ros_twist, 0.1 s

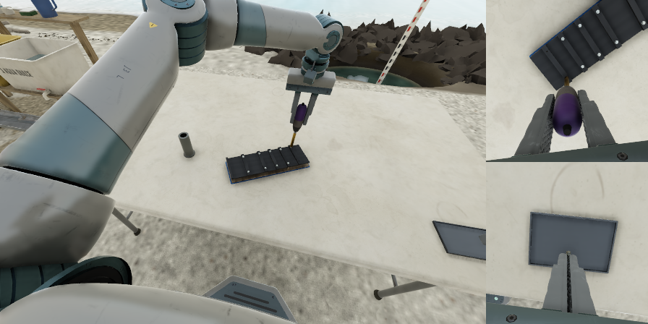R 441 -582 822, 0 3 -100, 1 -100 -3, 2. L 693 -44 929, 3 0 -100, -1 100 0, 33. Base. Head 14 50. Camera 128 16 1337, 62 16 -77, 24 -97 0

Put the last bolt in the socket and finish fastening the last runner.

right_twist: {linear: {x: 0.110, y: 0.191, z: 0.020}, angular: {x: 0.44, y: -0.08, z: 0.68}}
right_gripper: {position: 0.000}
left_twist: {linear: {x: 0.000, y: 0.000, z: 0.000}, angular: {x: 0.00, y: 0.00, z: 0.00}}
left_gripper: {position: 0.000}
cmd_vel: {linear: {x: 0.000, y: 0.000}, angular: {z: 0.00}}
head: {pan: 0.00, tilt: 0.00}
